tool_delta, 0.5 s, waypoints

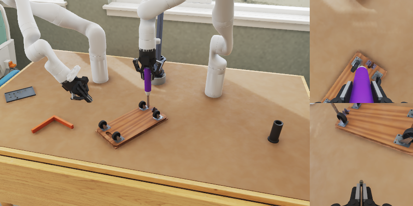R -320 775 1143, 55 83 7, -27 26 -93, 2. L -30 666 1171, 0 100 0, 98 0 -21, 36. Camera 868, 0 57 82, 100 0 0

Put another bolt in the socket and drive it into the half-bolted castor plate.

R606517550506519467498 L500500504501500500490
